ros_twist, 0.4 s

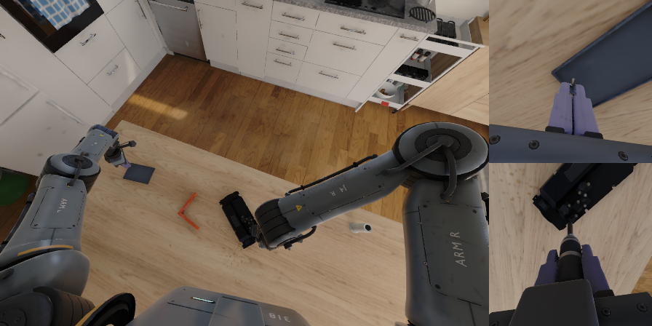R 224 -57 214, 1 3 -100, 99 17 2, 30. L 422 692 48, -11 14 -98, -78 -63 0, 6. Base. Head 10 68. Camera 216 10 866, 37 7 -93, 18 -98 0

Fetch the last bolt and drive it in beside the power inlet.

right_twist: {linear: {x: 0.000, y: 0.000, z: 0.000}, angular: {x: 0.00, y: 0.00, z: 0.00}}
right_gripper: {position: 0.001}
left_twist: {linear: {x: -0.001, y: 0.000, z: 0.037}, angular: {x: 0.00, y: 0.00, z: 0.00}}
left_gripper: {position: 0.004}
cmd_vel: {linear: {x: 0.000, y: 0.000}, angular: {z: 0.000}}
head: {pan: 0.00, tilt: 0.00}
